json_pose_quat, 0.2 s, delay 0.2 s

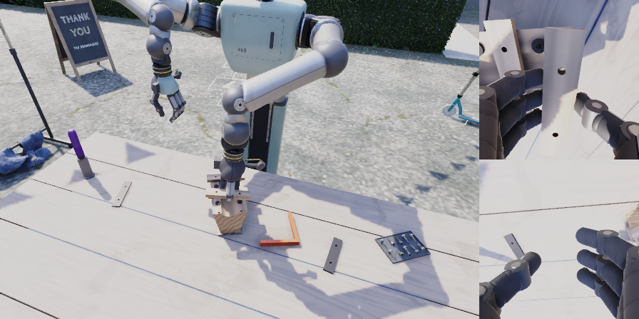R 454 -224 313, 0 0 -100, 1 100 0, 34, tips 0 -27 145, 23 25 146, 0 25 146, -23 25 146. L 626 74 180, 0 -7 -100, 95 31 -2, 24, tips 0 21 144, 23 -21 146, 0 -21 146, -23 -21 146. Base. Camera 1225 291 807, -75 -24 -61, -32 95 3
{"right": {"position": [0.454, -0.224, 0.313], "rotation": [0.002, 0.003, 1.000, 0.000], "gripper": 0.034, "thumb": [0.000, -0.027, 0.145], "index": [0.023, 0.025, 0.146], "middle": [0.000, 0.025, 0.146], "ring": [-0.023, 0.025, 0.146]}, "left": {"position": [0.626, 0.074, 0.180], "rotation": [0.021, 0.586, 0.810, -0.027], "gripper": 0.024, "thumb": [0.000, 0.021, 0.144], "index": [0.023, -0.021, 0.146], "middle": [0.000, -0.021, 0.146], "ring": [-0.023, -0.021, 0.146]}, "base": [0.000, 0.000, 0.000]}

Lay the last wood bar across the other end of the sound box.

{"right": {"gripper": 0.035, "ring": [-0.023, 0.025, 0.147]}, "left": {"position": [0.636, 0.085, 0.154], "rotation": [0.005, 0.531, 0.847, -0.002], "gripper": 0.009, "thumb": [0.000, -0.008, 0.130], "index": [0.023, -0.002, 0.139], "middle": [0.000, -0.003, 0.140], "ring": [-0.023, -0.003, 0.140]}}
